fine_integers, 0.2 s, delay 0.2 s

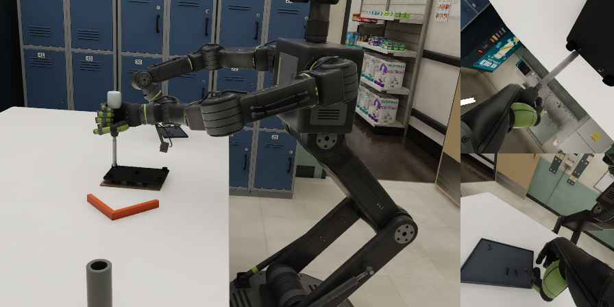R 393 -413 40, -8 -16 -98, -99 16 5, 0, tips 18 36 106, 19 58 108, 6 44 74, -10 40 66, -22 39 60. L 654 18 162, 86 50 -5, -49 86 16, 0, tips 35 -65 102, 20 -37 69, 5 -36 69, -9 -31 66, -21 -29 65. Base. Camera 553 1269 507, -22 -92 -31, -98 21 7
39320,-41347,4042,19274,-22674,1131,22,1776,3571,10639,1874,5827,10754,646,4360,7441,-967,4036,6629,-2153,3910,5978,65355,1848,16231,-2962,16190,5303,0,3525,-6528,10194,1993,-3739,6864,530,-3573,6889,-909,-3091,6604,-2107,-2909,6471,0,0,0

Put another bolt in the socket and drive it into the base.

39321,-41353,4051,19274,-22673,1134,0,1795,3624,10650,1872,5836,10752,641,4321,7387,-967,4044,6594,-2142,3910,5983,65243,2017,15980,-2989,16226,5293,0,3336,-6950,9876,2167,-4580,5610,630,-4273,5689,-1009,-4191,4904,-2280,-4047,4717,4,-7,1
